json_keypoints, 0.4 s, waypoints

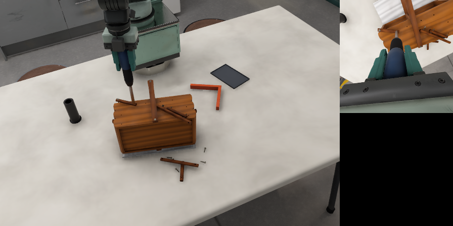R 413 -190 324, 3 -3 -100, 47 88 -1, 35. Camera 1240 -337 920, -67 22 -70, 39 92 -8
{"arm": {"points": [409.9, -185.8, 444.4, 400.2, -213.6, 324.9, 426.1, -165.5, 324.1]}}

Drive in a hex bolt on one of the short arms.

{"arm": {"points": [412.9, -179.6, 437.8, 408.5, -195.7, 318.5, 418.2, -177.7, 317.5]}}
